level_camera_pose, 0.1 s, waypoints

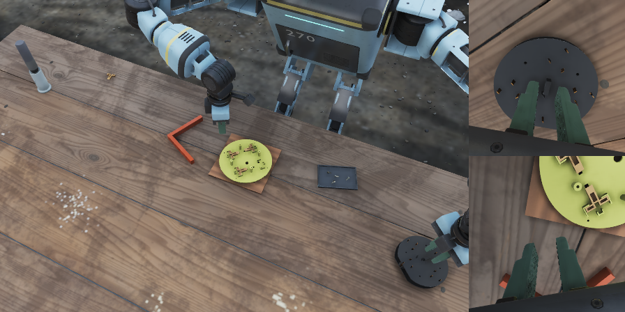R -63 994 818, 0 100 0, 3 0 -100, 22. L 469 1005 409, -17 98 5, 34 10 -93, 20. Base. Camera 1068, -2 82 58, 100 3 0
R484749455500600500503500400022 L617751352483598505534510407020 B500500500

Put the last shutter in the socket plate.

R479748458500600501494501400022 L617751352483598504534510407020
